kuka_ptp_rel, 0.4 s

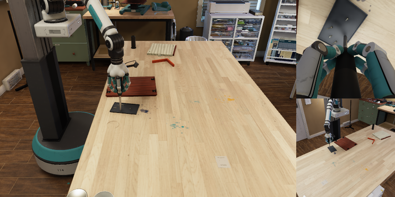R joints 47 58 74 2 47 71, 512 -468 897, 3 1 -100, -50 -87 -2, 26, tips 0 -20 147, 18 -6 146, 12 17 146, -13 18 147, -21 -6 146. Torso joints 775. Base. Camera 683 -1569 1505, -2 86 -52, 100 2 0

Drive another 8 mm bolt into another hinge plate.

PTP_REL {A1 -0.10, A2 0.15, A3 0.12, A4 0.21, A5 -0.57, A6 -4.07}
GRIP(11.1)
